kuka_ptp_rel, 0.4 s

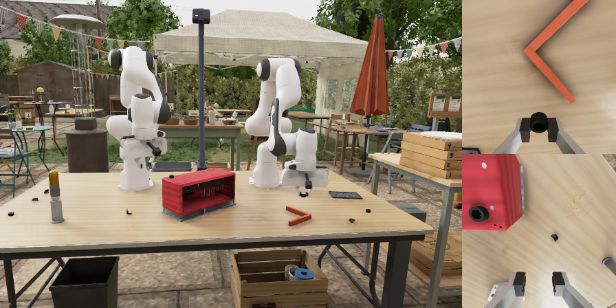R joints 11 -15 4 155 3 40 -25, 443 -257 975, 0 1 -100, 61 -79 -1, 32. L joints 6 10 -13 151 7 18 -24, 483 423 846, 1 0 -100, -18 -98 0, 20. Camera 1767 -82 1281, -97 14 -19, 13 99 2

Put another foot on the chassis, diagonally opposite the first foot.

R: PTP_REL {A1 -3.34, A2 8.27, A3 -4.31, A4 3.49, A5 -2.06, A6 -11.72, A7 -7.07}
L: PTP_REL {A1 9.49, A2 -3.44, A3 1.00, A4 -0.78, A5 -3.61, A6 4.23, A7 25.64}
L: GRIP(17.0)
